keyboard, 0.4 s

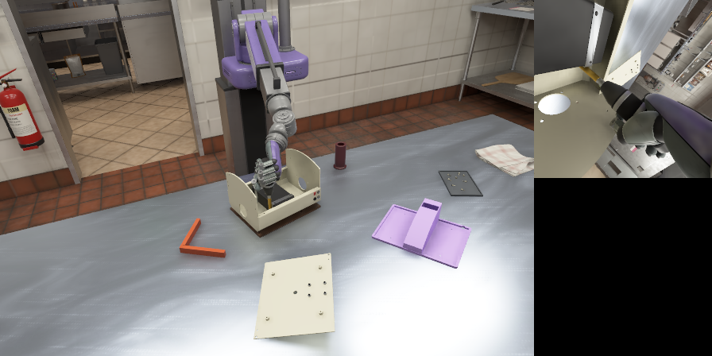R -85 546 844, -85 22 -48, 53 26 -81, 0, tips 37 65 102, 19 31 75, 5 29 74, -9 26 68, -21 28 64. Base. Camera 711, -3 53 84, 100 6 0

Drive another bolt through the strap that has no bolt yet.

> a2 f1 s2
